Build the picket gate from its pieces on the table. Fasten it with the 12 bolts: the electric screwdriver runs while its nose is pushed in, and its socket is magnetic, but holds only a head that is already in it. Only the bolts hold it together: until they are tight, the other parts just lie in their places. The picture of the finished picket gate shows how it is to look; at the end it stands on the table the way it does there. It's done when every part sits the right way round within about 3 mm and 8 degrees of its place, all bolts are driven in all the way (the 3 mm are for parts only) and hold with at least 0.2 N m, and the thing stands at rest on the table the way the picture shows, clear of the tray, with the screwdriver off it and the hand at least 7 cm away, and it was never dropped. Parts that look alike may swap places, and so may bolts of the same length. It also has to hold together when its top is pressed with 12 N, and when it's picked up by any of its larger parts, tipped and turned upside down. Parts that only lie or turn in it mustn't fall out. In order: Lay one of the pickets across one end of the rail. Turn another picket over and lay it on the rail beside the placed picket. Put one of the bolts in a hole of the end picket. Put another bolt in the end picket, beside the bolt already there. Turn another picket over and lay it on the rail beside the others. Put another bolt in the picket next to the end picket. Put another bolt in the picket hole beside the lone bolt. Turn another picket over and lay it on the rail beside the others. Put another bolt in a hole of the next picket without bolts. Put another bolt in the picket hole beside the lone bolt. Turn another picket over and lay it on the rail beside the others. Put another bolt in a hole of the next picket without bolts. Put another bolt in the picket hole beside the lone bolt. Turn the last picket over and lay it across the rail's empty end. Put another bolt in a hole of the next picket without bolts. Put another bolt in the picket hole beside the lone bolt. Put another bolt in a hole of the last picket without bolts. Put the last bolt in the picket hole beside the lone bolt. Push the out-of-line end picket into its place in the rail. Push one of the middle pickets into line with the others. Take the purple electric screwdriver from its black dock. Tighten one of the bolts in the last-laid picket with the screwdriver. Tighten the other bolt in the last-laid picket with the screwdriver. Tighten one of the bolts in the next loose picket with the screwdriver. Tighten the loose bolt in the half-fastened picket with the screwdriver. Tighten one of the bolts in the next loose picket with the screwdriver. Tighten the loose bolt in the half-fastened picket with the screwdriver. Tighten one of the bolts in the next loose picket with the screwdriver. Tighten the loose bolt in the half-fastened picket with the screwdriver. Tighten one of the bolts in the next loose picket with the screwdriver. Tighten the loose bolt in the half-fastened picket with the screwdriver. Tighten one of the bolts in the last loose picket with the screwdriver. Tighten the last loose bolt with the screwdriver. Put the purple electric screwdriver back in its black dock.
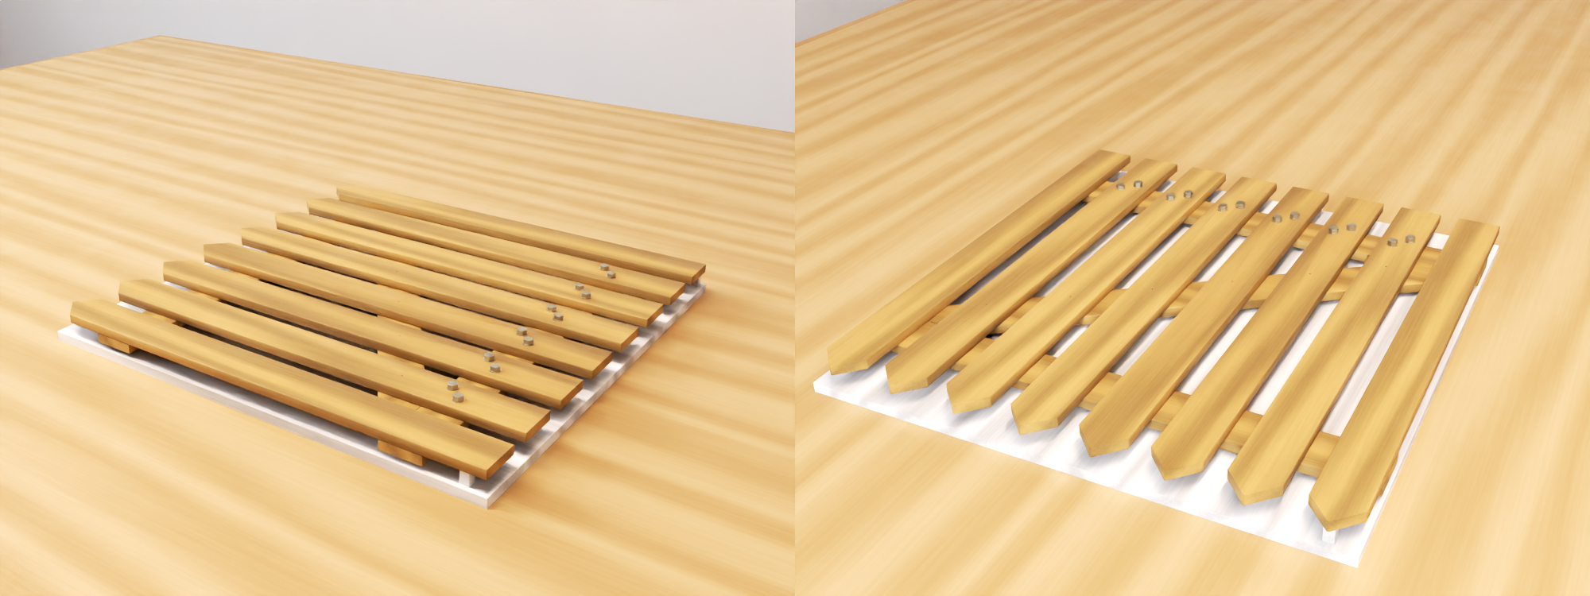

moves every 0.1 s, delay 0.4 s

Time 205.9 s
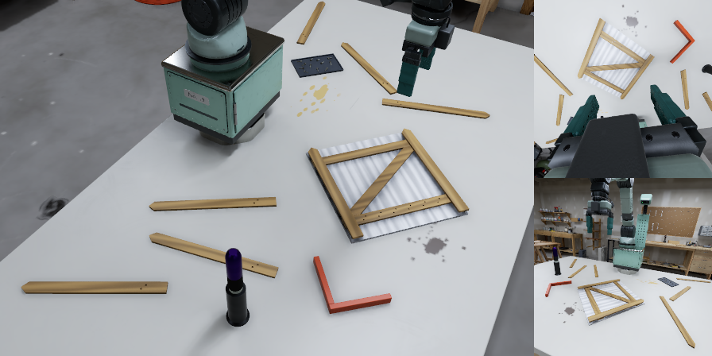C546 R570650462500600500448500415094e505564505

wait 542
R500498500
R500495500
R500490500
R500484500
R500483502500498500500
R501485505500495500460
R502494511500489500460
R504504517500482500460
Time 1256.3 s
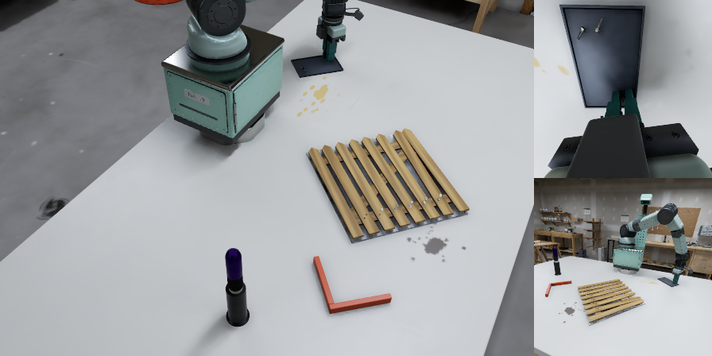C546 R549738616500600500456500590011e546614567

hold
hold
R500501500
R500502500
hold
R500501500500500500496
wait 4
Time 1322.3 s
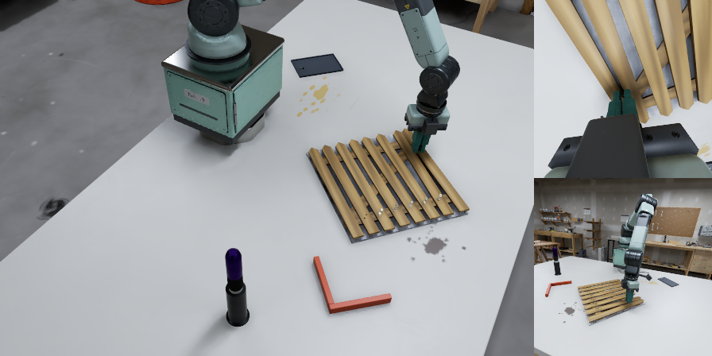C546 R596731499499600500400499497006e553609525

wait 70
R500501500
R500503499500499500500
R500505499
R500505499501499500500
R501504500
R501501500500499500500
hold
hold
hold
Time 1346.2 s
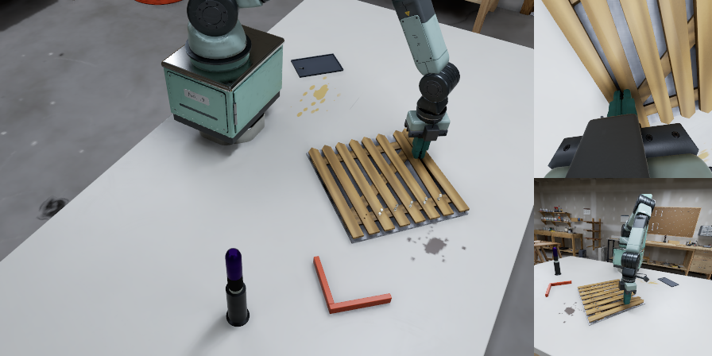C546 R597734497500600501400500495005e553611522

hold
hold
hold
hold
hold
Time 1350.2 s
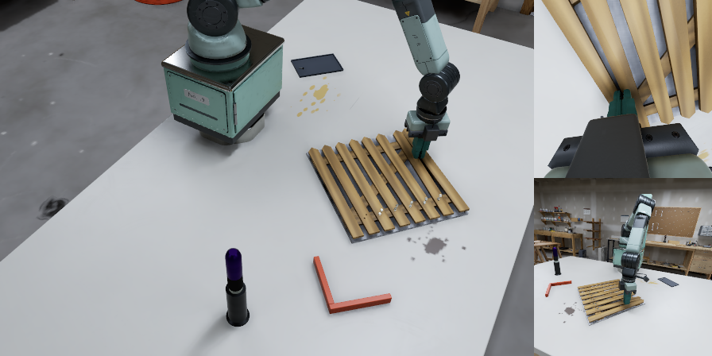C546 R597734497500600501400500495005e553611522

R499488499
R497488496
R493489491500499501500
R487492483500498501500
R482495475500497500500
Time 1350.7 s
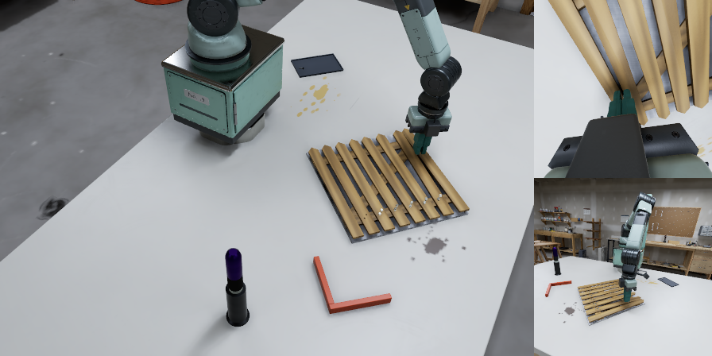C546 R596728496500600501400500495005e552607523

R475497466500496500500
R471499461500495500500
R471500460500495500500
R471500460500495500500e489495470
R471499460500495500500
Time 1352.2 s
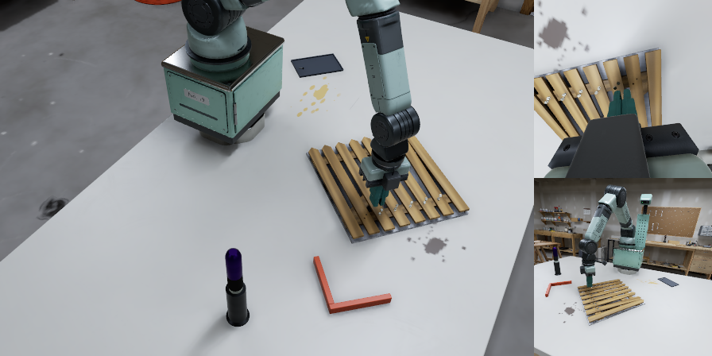C546 R560726447500600501403500474005e535599486

hold
hold
hold
hold
hold
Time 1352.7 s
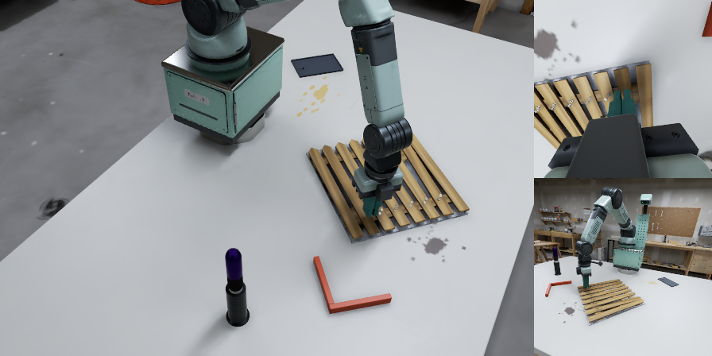C546 R557728443500600501404500472005e533602481

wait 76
R500502501
R500503501
R500504500
R500503499
hold
hold
hold
hold
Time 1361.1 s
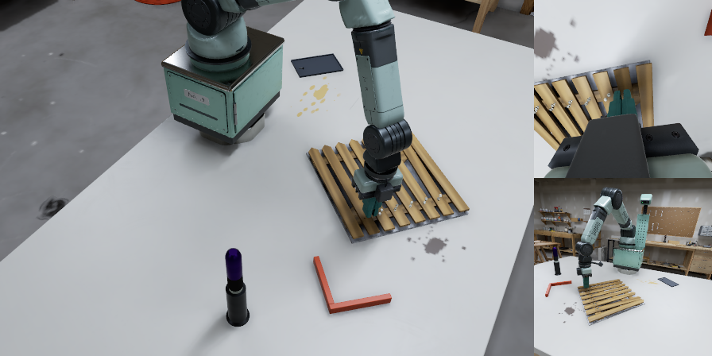C546 R557730444500600501404500472005e533603480

hold
hold
hold
hold
hold
R500500501
R500500502
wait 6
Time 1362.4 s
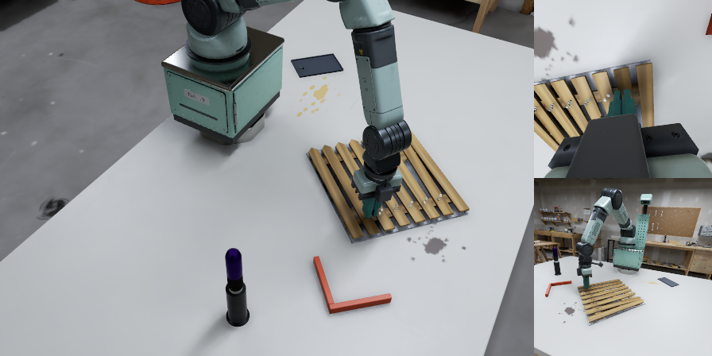C546 R557730444500600501404500472005e533602481

hold
hold
hold
R500500499
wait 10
R500501500
R500502500
R500503500
R500503500
R500503500
R500503500
R500503500
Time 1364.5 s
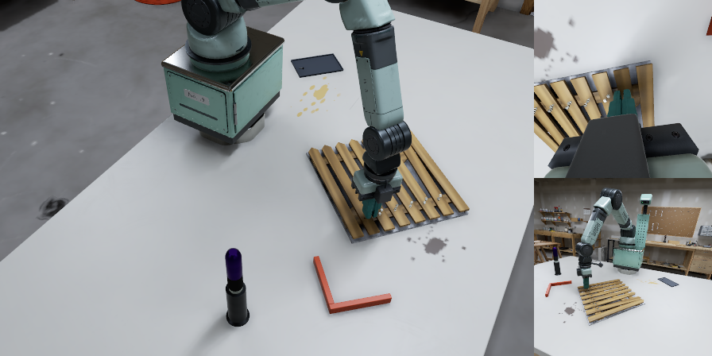C546 R557731444500600501404500472005e533603480

R500503500
R500503500
R500502500
R500503500
hold
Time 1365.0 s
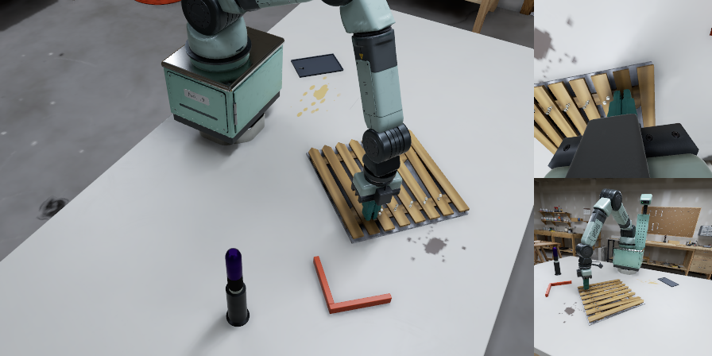C546 R557732444500600501404500472005e534604480

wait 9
R499502501
hold
hold
R498502501
hold
hold
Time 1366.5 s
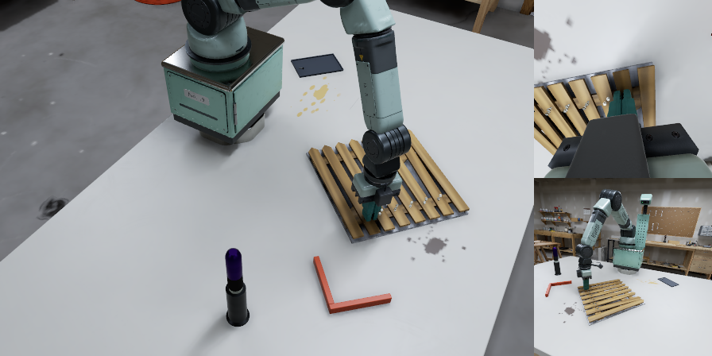C546 R557732444500600501404500472005e534605480

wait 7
R500500501
hold
R500499500
R499499500500500500514
R500499500500500500506
hold
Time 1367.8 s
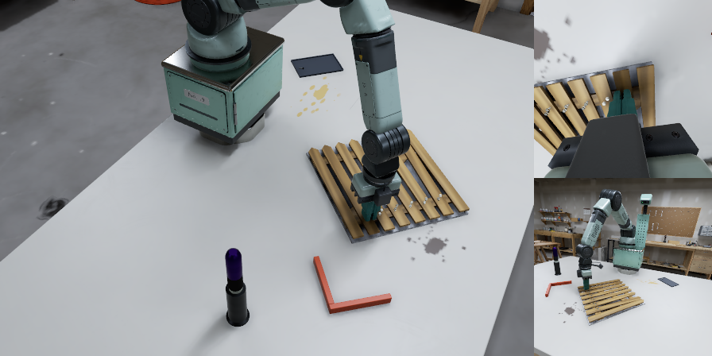C546 R557733444500600501404500472005e534604480

R500499500
hold
hold
hold
hold
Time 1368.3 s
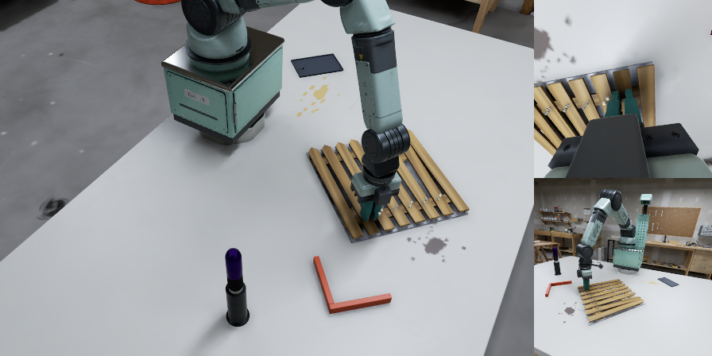C546 R557732444500600501404500472011e534604480

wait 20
R500498500
R500495500
R500491501
R501488503
R503486507500499500500
R505488516500498500500
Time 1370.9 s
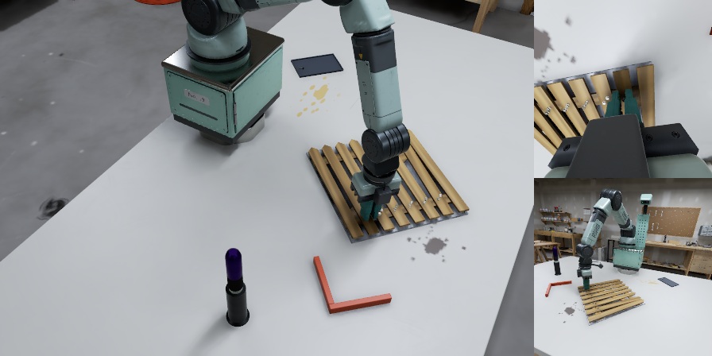C546 R557731444500600501404500472011e533603480

R508491526500496500500
R511494536500494500500
R512497544500493500500
R511498549500493501500
R509498551501493501500
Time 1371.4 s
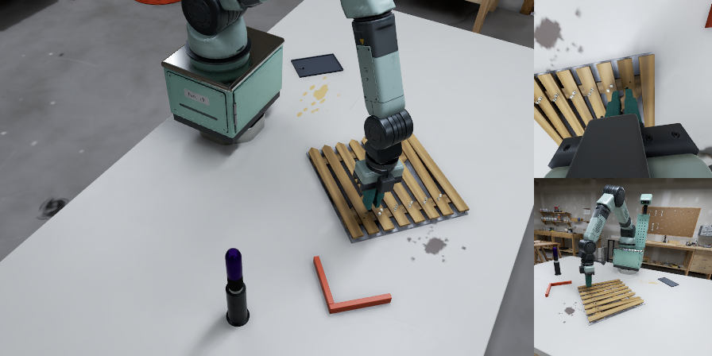C546 R559725450500600500405500469011e533598485

R507499552501492500500
R505500552500492500500
R503500554500492500500
R501499554500492500500
R499499552500491500500
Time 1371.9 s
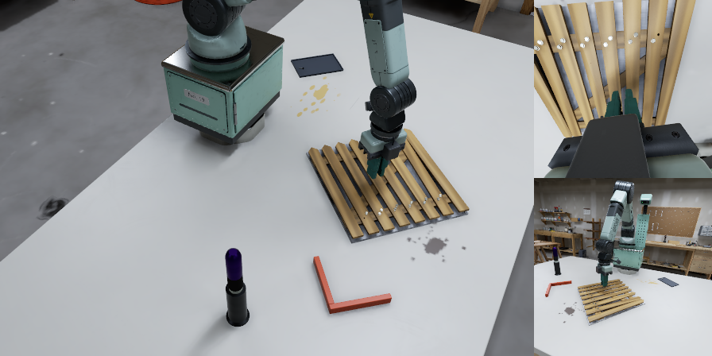C546 R563724473499600501409500458011e537593497

R498499553500490500500
R495500551501491500500
R494499553501491500500
R492499554500490500500
R489501554500490500500
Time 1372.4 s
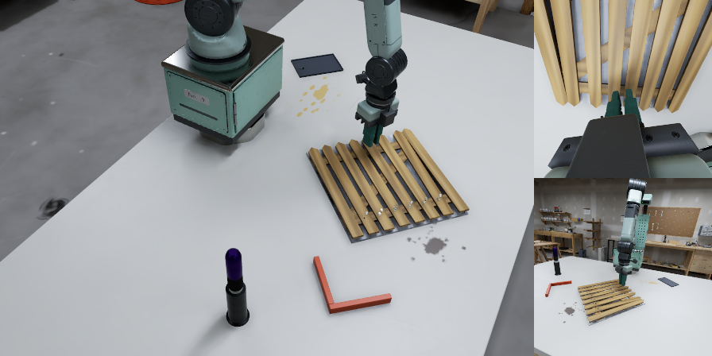C546 R564724503499600500418500443011e540589517

R488502552500490500500
R487502551501490500500
R487501548500490500500
R487499548500489500500
R487499548500489500500
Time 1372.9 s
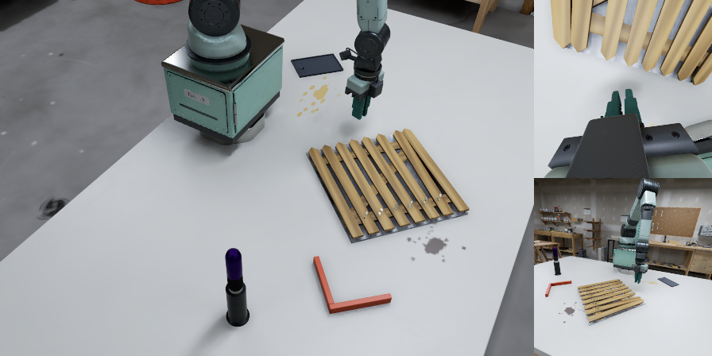C546 R560724529499600501428500431011e539587531

R485500549500490500500
R484500548500490500500
R483501547500489500500
R482502547500489500500
R480503546500490500500
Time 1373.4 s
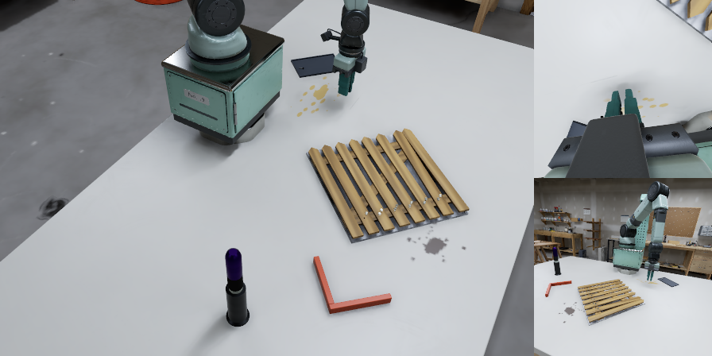C546 R553724555499600500442500418011e536586551

R478503546501490500500
R476504544501490500500
R474506544500490500500
R476508539500491500500
R481509530500492500500
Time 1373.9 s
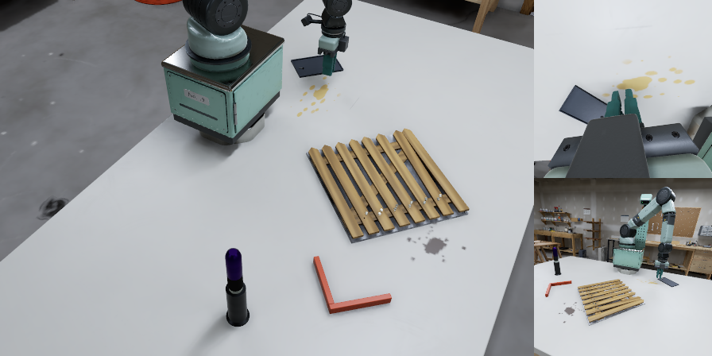C546 R543725579500600500459500409011e527587571

R486511520500495500500
R491511512500497500500
R496509505
R499506501
hold
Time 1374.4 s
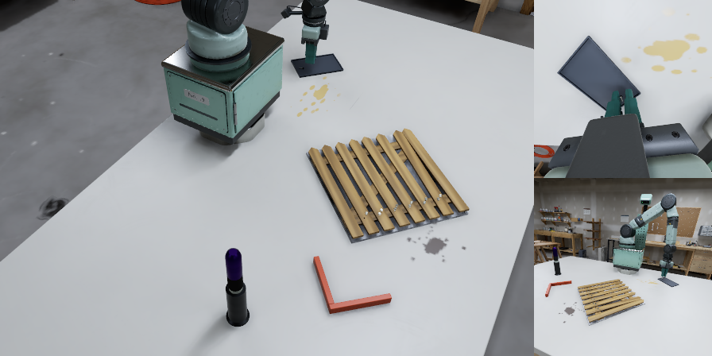C546 R531729599500600500474500403011e516590587

hold
hold
hold
hold
hold
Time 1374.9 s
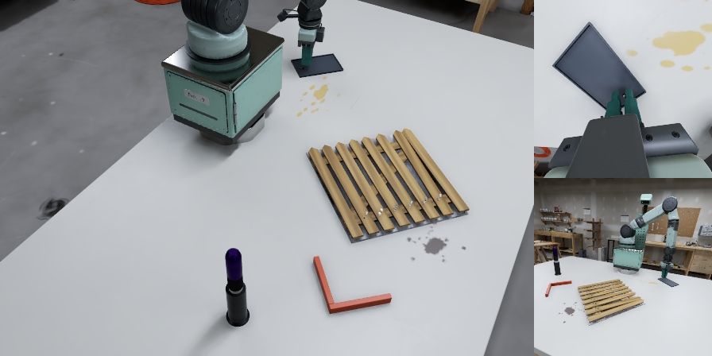C546 R530732601500600500476500403011e516594590

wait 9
R498503501
R496506501500501500500
R495510501
R495512501500501499500
R497510501
R499508501
hold
hold
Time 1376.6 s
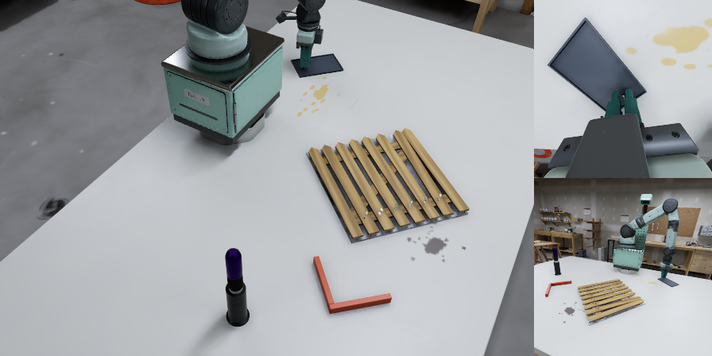C546 R528735601500600500475500403011e516596591

hold
hold
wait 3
R500501500
R500502500
hold
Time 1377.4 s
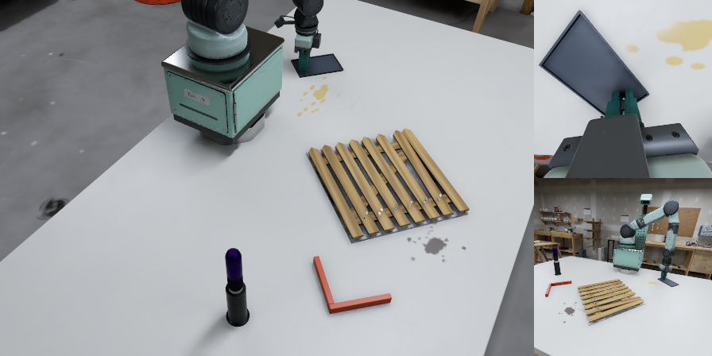C546 R528738602500600500474500403011e517599593

R500501500500500500496
hold
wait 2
R500502500
hold
hold
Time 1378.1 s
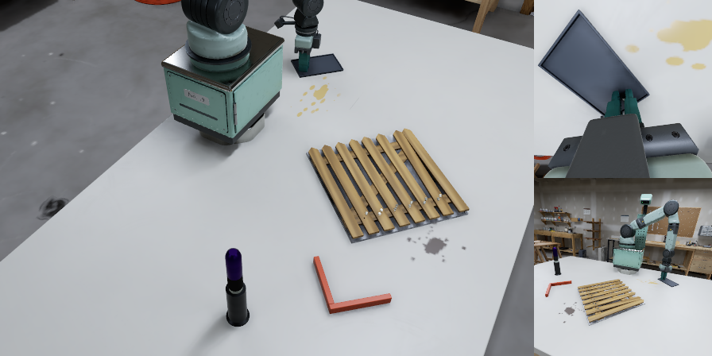C546 R528738602500600500474500403007e517599593

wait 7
R500501500
R500499500
R500495500
R500490500
R501486497500501500500
R504484493500502500500
R510485486500504500500
R516485477500507500500
R521486469500510501500
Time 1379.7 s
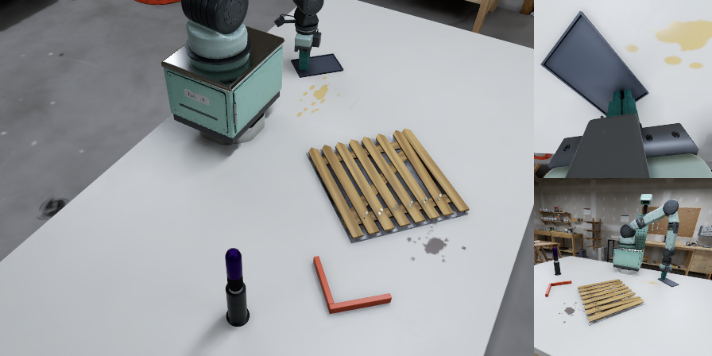C546 R528736602500600500474500403006e516596592

R525487464500511501500
R528489460500512500500
R528491459500512500500
R529493457500512500500
R529495456500513500500
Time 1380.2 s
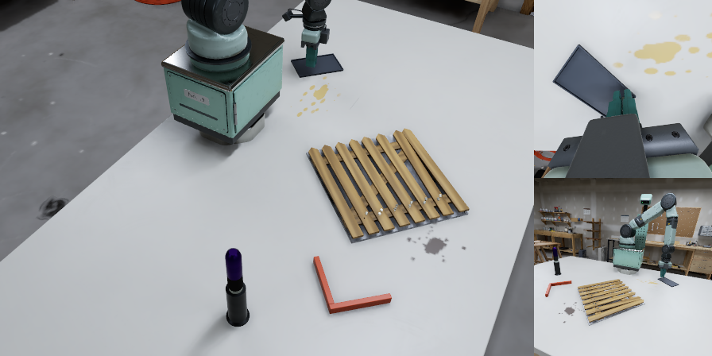C546 R535728590500600500463500407006e521589580

R529497455500513500500
R529500455500513500500
R531501454500513500500
R531500455500513500500
R531500454500513500500
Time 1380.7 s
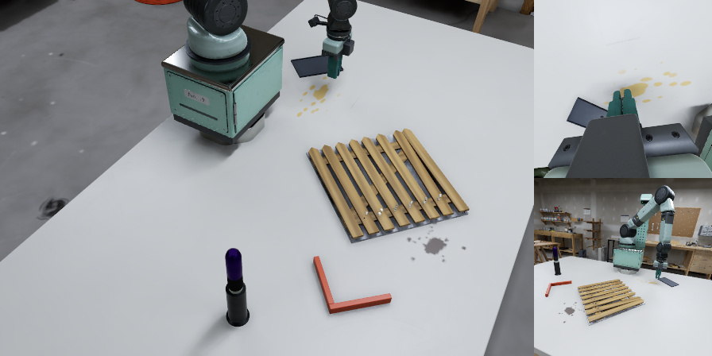C546 R549724570500600500445500417006e530586565

R529501455500513500500
R528500455500513500500
R530500454500514500500
R530501455500513500500
R530502454500513500500
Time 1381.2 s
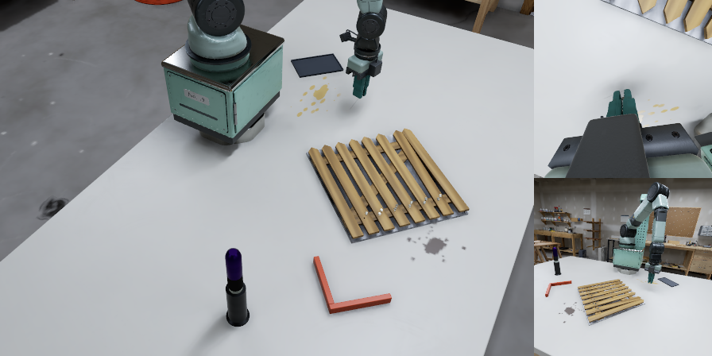C546 R566724544500600501425500434006e540589545

R530504454499513500500
R531504454499514499500
R530505458500512499500
R527507461500511500500
R521510469500509500500
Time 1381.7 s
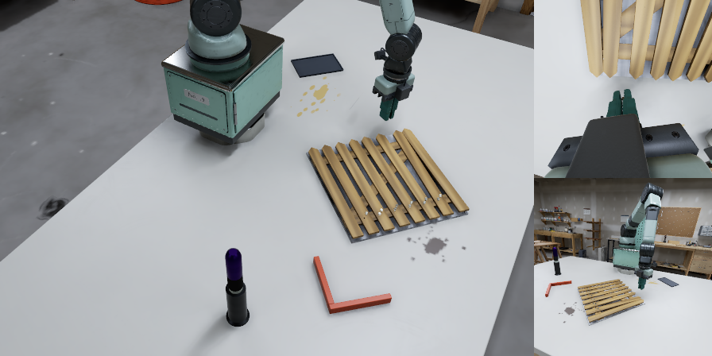C546 R580724522499600501412500452006e545594535

R514512479500506499500
R507511489500503499500
R503509496500502500500
R501505500
hold
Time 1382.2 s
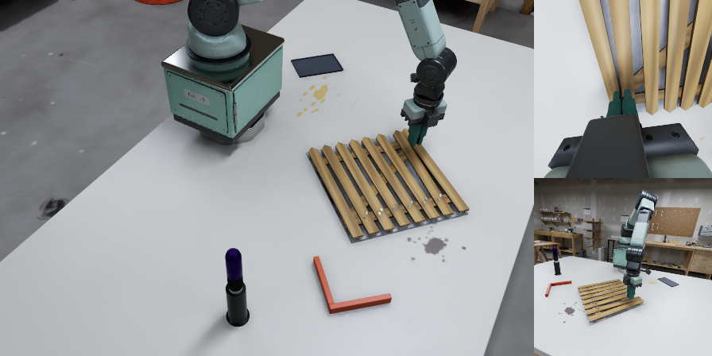C546 R595728501499600501404500472006e551605525

hold
hold
hold
hold
hold
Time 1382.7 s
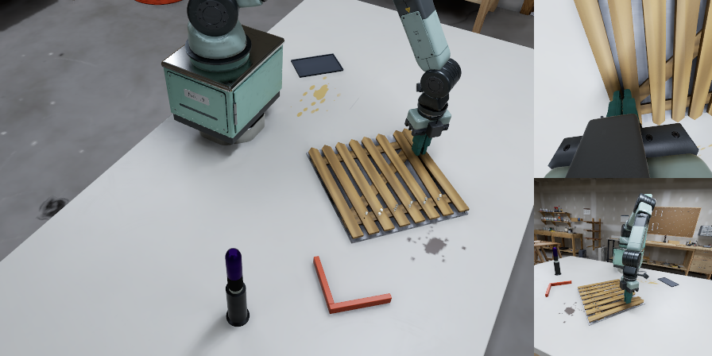C546 R597732498500600501403500475006e553609523

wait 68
R500502500500501500500
R500504500500502500500
R500505499500502500500
R500504499499502500500
hold
R500501500500500500500
hold
R500500500
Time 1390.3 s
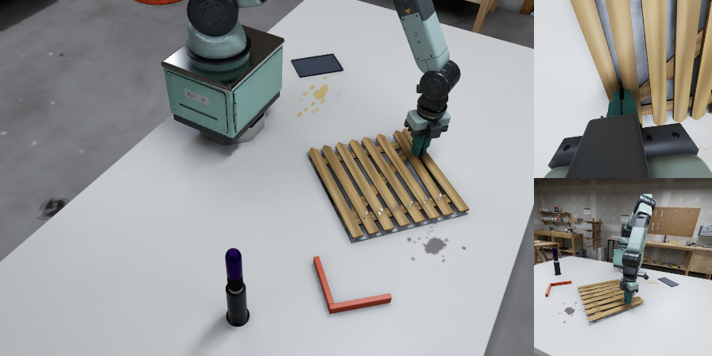C546 R597733498500600501403500477006e553611523

hold
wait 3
R500500500500500500507
hold
hold
hold
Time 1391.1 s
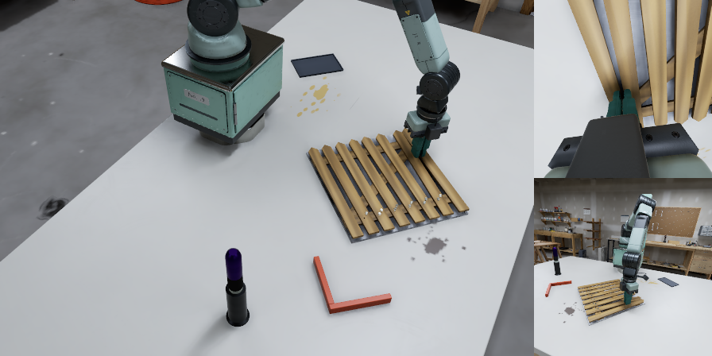C546 R597733498500600501403500478006e553611523

hold
hold
hold
hold
hold
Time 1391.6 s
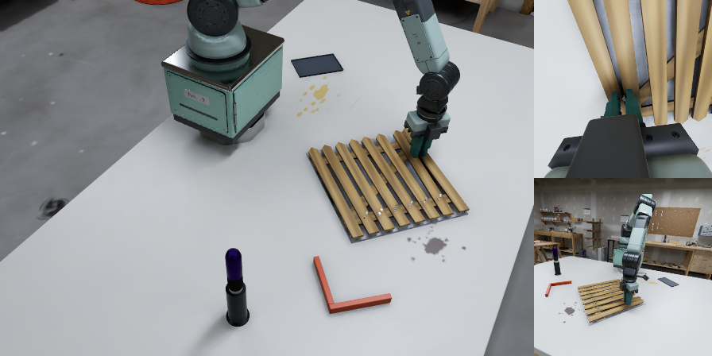C546 R597734498500600501403500478013e553611523

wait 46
R500500498
R500500497
R500500497
hold
R500500500
hold
hold
hold
hold
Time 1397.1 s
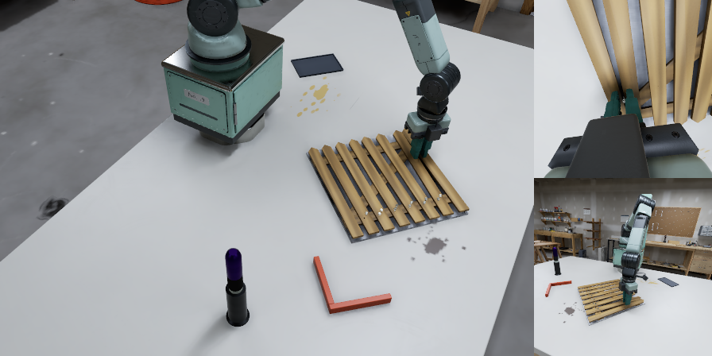C546 R597733497500600501403500478013e553611523

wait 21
R500500500500500500497
R500500500500500500508
hold
R500500500500500500497
hold
hold
R500500500500500500497
hold
hold
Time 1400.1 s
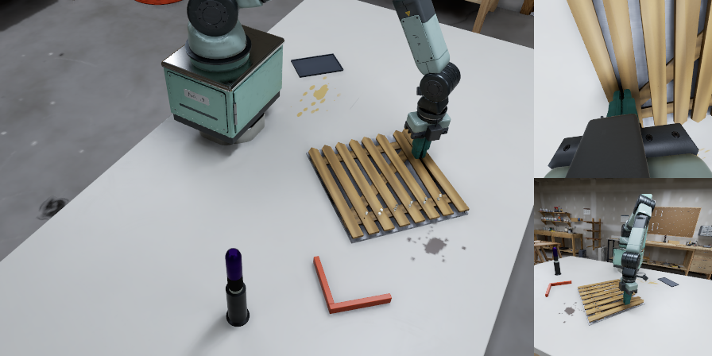C546 R597733497500600501403500478005e553611523

R500500500500500500508
hold
hold
hold
R500500500500500500508
hold
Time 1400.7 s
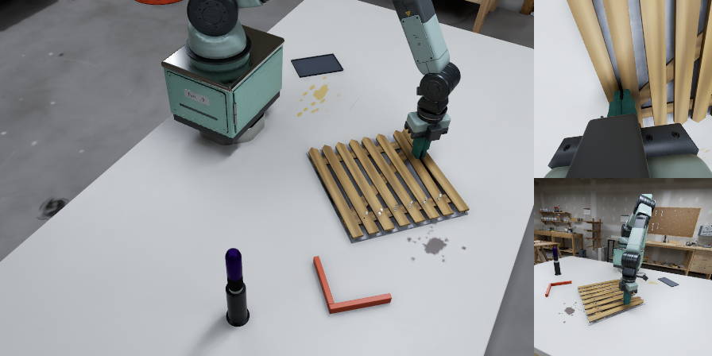C546 R597733497500600501403500478005e553611523

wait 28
R500500500500500500506
R500498500
R500496500
R500493500
R500491500
R500489501
R499488500
R497487496
R494488490
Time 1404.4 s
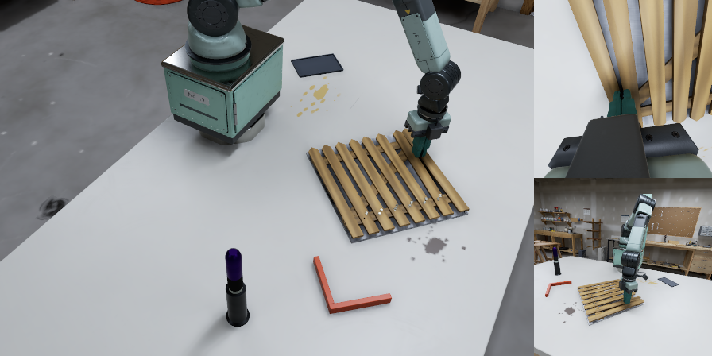C546 R597732497500600501403500478005e553610523

R487491482
R481493474500499500500
R474496466
R470498461500499500500
R468499459500499500500
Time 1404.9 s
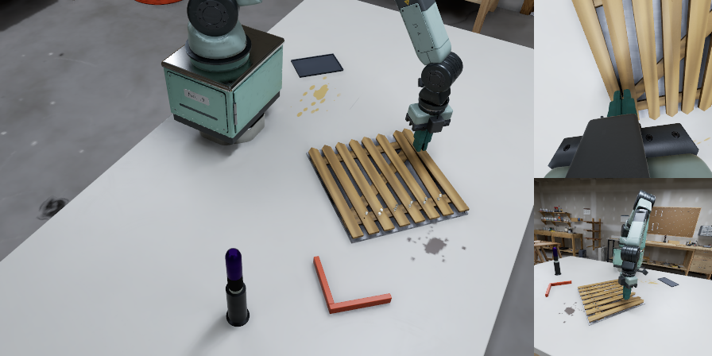C546 R595725494500600501403500478005e550604521

R469500459500498501500
R469501459
R468502459500499500500
R468502459500499500500
R469502459500499500500
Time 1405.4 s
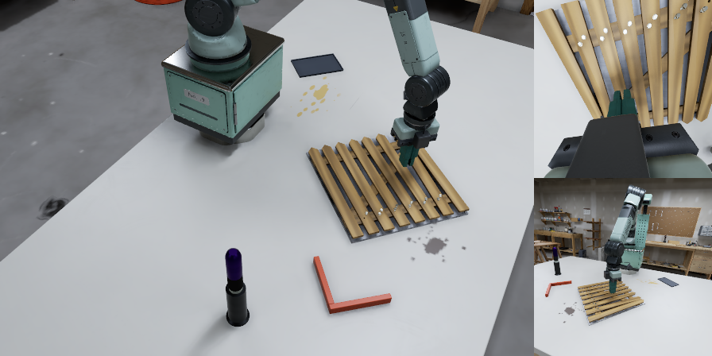C546 R582724477500600501403500476005e545599509

R471503459500499500500
R474504464500499500500
R478506471
R485506481500499500500
R492506488
